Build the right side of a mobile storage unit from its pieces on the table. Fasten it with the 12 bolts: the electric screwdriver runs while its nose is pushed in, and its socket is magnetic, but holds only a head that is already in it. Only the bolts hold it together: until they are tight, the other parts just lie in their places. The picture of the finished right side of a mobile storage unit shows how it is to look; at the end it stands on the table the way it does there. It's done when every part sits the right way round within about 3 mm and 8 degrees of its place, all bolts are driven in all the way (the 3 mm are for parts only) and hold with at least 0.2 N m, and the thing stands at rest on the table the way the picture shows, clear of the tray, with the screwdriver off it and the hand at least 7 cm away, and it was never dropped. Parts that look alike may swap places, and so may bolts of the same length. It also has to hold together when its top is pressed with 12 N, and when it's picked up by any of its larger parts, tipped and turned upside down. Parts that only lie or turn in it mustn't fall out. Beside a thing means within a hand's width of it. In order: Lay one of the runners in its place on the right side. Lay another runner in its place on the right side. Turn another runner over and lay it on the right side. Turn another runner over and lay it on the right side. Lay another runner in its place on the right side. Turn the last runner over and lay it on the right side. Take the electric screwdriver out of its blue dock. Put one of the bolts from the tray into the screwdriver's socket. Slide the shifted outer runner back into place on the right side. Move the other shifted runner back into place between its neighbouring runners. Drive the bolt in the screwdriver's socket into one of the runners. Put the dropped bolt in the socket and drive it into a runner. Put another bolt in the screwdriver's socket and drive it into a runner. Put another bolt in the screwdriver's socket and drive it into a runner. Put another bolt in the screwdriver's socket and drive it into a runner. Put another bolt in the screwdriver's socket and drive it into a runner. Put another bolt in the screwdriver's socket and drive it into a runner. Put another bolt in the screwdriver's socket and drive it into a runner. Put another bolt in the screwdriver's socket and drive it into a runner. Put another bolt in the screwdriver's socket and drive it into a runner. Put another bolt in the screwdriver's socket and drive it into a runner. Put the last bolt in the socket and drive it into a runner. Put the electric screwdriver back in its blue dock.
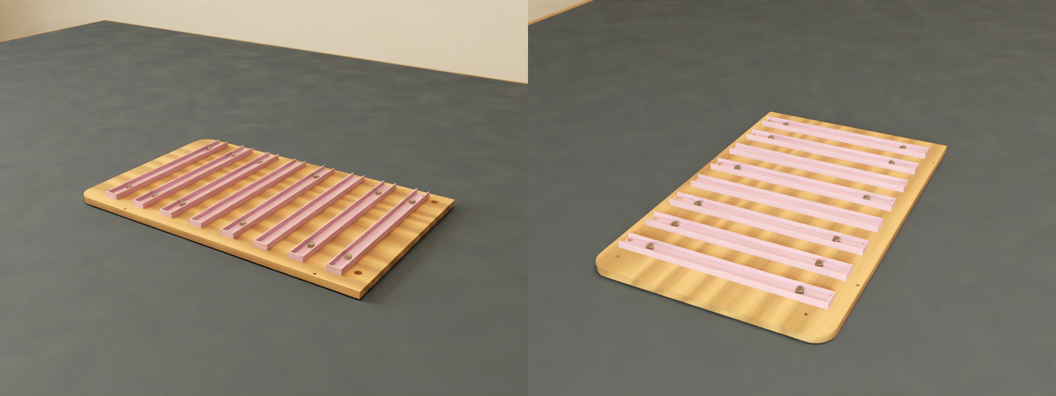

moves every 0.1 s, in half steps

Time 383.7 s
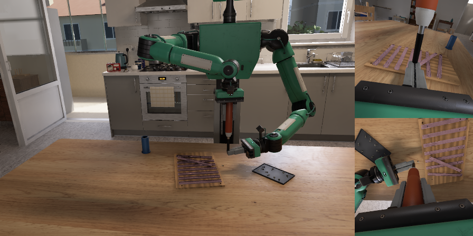C518 R553595515500600502400500497029e469518550 L552634515402513487487500599001e669609589

hold
hold
hold
hold
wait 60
L498496502500500500514
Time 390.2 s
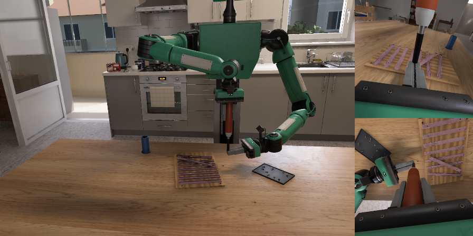C518 R553595515500600502400500497029e469518550 L552634515402513487487500599001e669609589

L498496502500500500513
hold
hold
hold
hold
R496494503 L503500504
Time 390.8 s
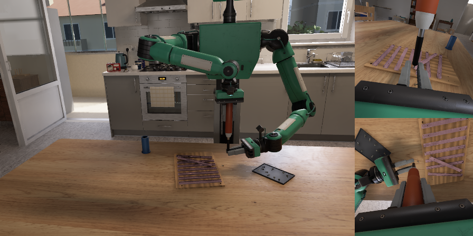C518 R553596516500600502400500497029e469518550 L552634515402513487487500599014e669609589

R486486500 L515498505
R471476497 L528496511499500494528
R444474494 L539496536499502474500
R423478489 L539494562498504456500
R421484488 L528496566499504449500e596412424
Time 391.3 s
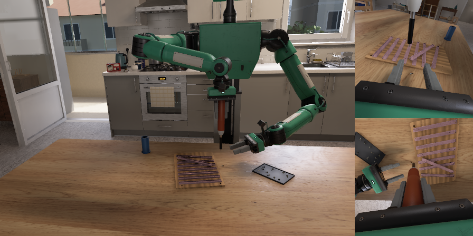C518 R544592514500600502400500497029e461516555 L558634520404525488488502599042e684600585

R431488490 L511498561500504453500
R437492491 L501498555498504456500
R431490488 L486498549500504451500
R412488485 L457502542499506437500
R395486480e450492541 L428504531501508425500
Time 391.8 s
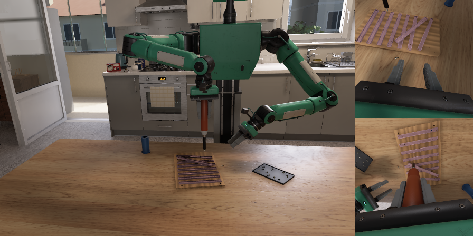C518 R523589510500600502400500496029e449516563 L557634535427568491495507600042e684595573

R386488475 L415502513502510420500
R388486475 L413502499502512420500
R390482477 L410500496503514422500
R391482479498500502500 L406496498504514432500
R391482483 L403494503504514451500
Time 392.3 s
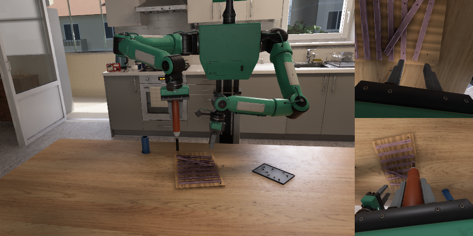C518 R493587503500600502400500496029e437515575 L534635536486599498510503599042e633591548

R392486484e475496531 L404498509503514469500
R395490482 L408504522502510486500
R401500479 L424508530499506496500
R411518481 L450510527e445492524
R429534486 L473510519498502502500
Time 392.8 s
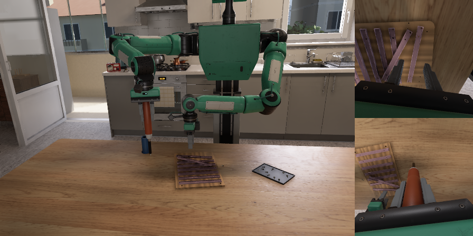C518 R465587497500600502400500496029e431515582 L512636541501600500518500598042e604585549

R454534494 L490506510
R477524498
R494508499
hold
hold
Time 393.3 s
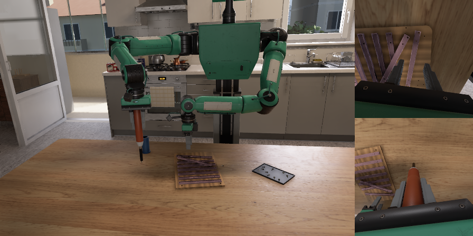C518 R458593496500600502400500496029e431518582 L510637542500600499518501598042e603585550

R503496504
hold
R502496502
hold
hold
hold
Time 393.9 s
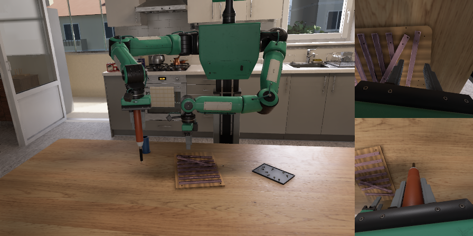C518 R458593496499600502400500496029e431518582 L510637542500600499518501598042e603585551

hold
hold
hold
hold
hold
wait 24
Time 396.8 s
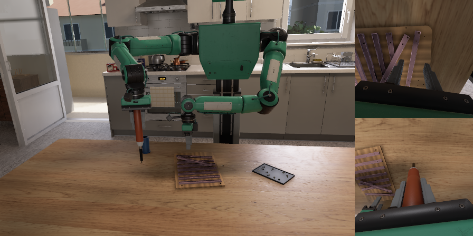C518 R458593496499600502400500496029e431518582 L510637542500600499518501598042e603585551

hold
hold
hold
hold
hold
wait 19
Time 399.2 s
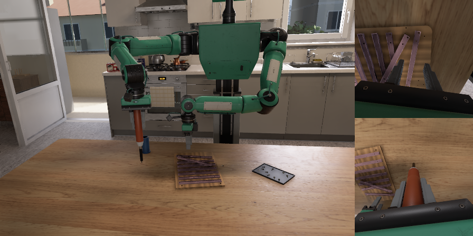C518 R458593496499600502400500496029e431518582 L510637542500600499518501598042e603585551

hold
hold
hold
hold
hold
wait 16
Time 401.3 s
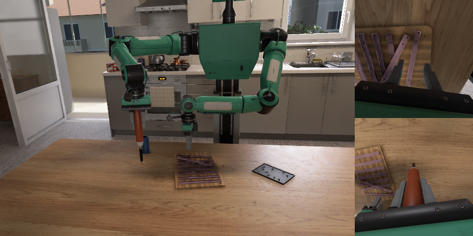C518 R458593496499600502400500496029e431518582 L510637542500600499518501598042e603585551

hold
hold
hold
hold
hold
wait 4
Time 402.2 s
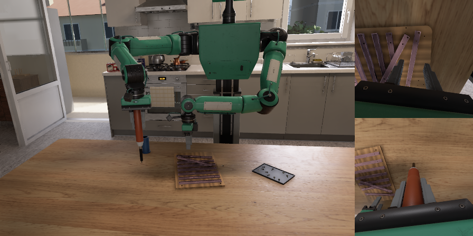C518 R458593496499600502400500496029e431518582 L510637542500600499518501598042e603585551

hold
hold
hold
hold
hold
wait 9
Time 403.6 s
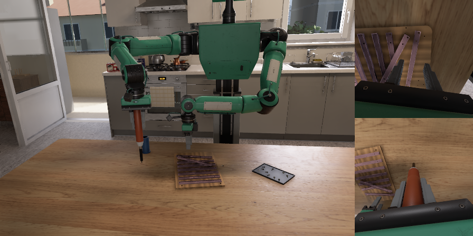C518 R458593496499600502400500496029e431518582 L510637542500600499518501598042e603585551

hold
hold
L502504502500500500482
L504520499
L504536499
L504548499502500500500
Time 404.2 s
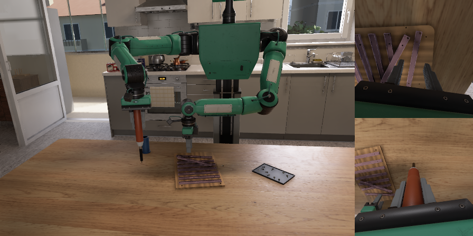C518 R458593496499600502400500496029e431518582 L510643541500600500518500598042e603586551

L504548499
L504536501
L502520502
L500508502
hold
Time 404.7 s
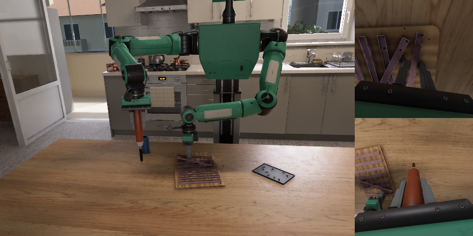C518 R458593496499600502400500496029e431518582 L510650541501600500518500598024e602588553

L502498502
L502498502500500500487
hold
hold
hold
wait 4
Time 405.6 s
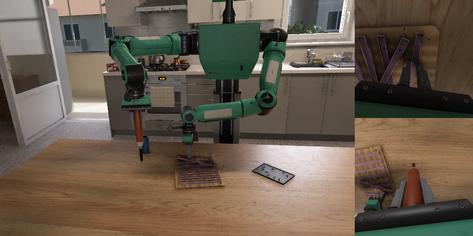C518 R458593496499600502400500496029e431518582 L511650541501600501518499598013e602588553

hold
hold
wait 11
L502492502498498502500
L502486500
L502480502500492500500
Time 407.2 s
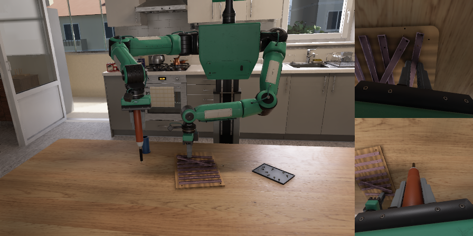C518 R458594496500600502400500496029e431518582 L510649541500600500518500598011e603588553

L503484508500484500500
L502490514500478500500e498512513
L502500500500506500500
hold
L503500493
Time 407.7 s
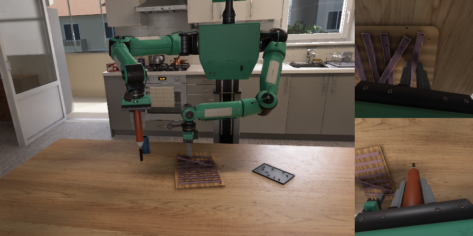C518 R458593496499600502400500496029e431518582 L511648541500600500515500599011e603588553

hold
hold
hold
hold
hold
hold
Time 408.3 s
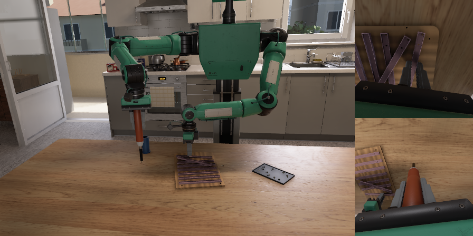C518 R458593496499600502400500496029e431518582 L511648541500600500515500599011e603588553

hold
hold
hold
hold
hold
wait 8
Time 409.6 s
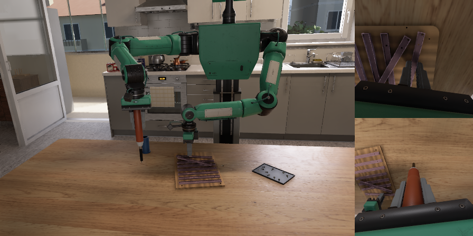C518 R458593496499600502400500496029e431518582 L511648541500600500515500599011e603588553

hold
hold
hold
hold
hold
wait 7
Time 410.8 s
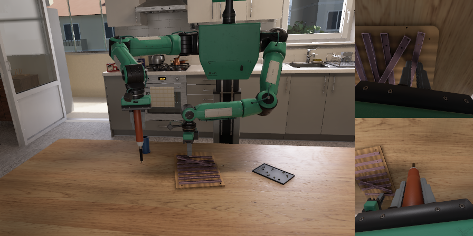C518 R458593496499600502400500496029e431518582 L511648541500600500515500599011e603588553

hold
hold
hold
hold
hold
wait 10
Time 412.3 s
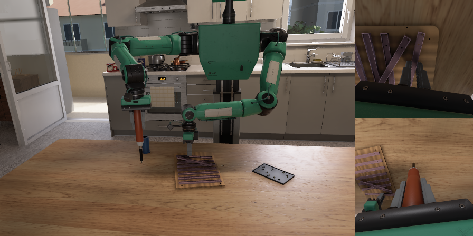C518 R458593496499600502400500496029e431518582 L511648541500600500515500599011e603588553

hold
hold
hold
hold
hold
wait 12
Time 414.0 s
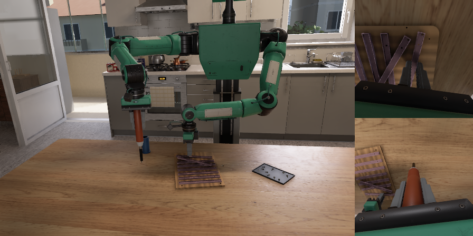C518 R458593496499600502400500496029e431518582 L511648541500600500515500599011e603588553

hold
hold
hold
hold
hold
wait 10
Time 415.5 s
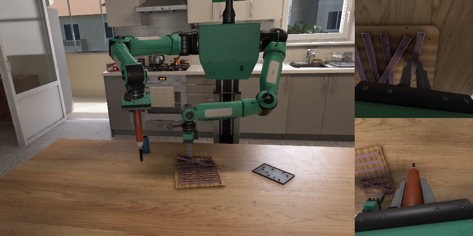C518 R458593496499600502400500496029e431518582 L511648541500600500515500599011e603588553

hold
hold
hold
hold
hold
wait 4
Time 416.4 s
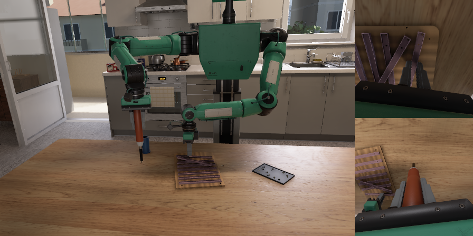C518 R458593496499600502400500496029e431518582 L511648541500600500515500599011e603588553

hold
hold
hold
hold
hold
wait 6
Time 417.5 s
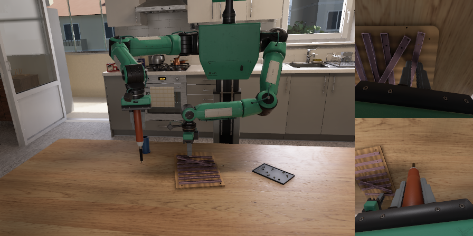C518 R458593496499600502400500496029e431518582 L511648541500600500515500599011e603588553

hold
L502498502500500500527
hold
hold
hold
hold
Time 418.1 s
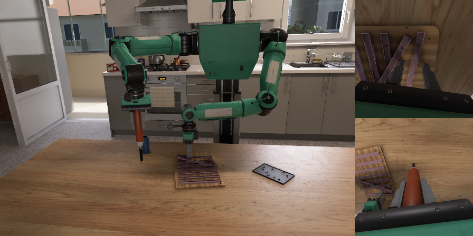C518 R458593496499600502400500496029e431518582 L511648541500600500515500599038e603588553

L503498506500494500500
L504498511498488500500
L504502513498488500500
L503508508
L503510504500496500500
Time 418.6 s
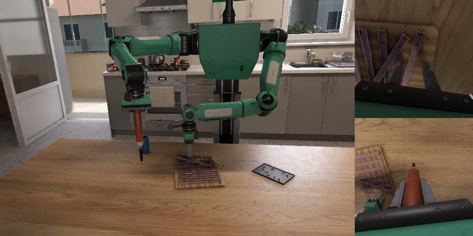C518 R458593496499600502400500496029e431518582 L511649543500600500508500600038e603590554

L502508502
L502506502500500500500
hold
hold
L502496502500500500472
